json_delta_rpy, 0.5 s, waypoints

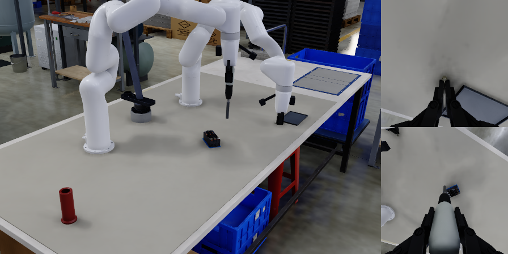R 443 55 295, 3 2 -100, 44 -90 0, 36. L 562 361 25, 0 0 -100, -49 87 0, 3. Camera 1234 -1352 788, -52 75 -41, 82 58 2

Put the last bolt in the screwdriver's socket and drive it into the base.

{"right": {"position": {"x": -0.2, "y": 0.2, "z": 1.4}, "grip": 0.00}, "left": {"position": {"x": -0.7, "y": 0.1, "z": 10.0}, "rotation": {"roll": 0.0, "pitch": 0.1, "yaw": 0.0}, "grip": 0.00}}
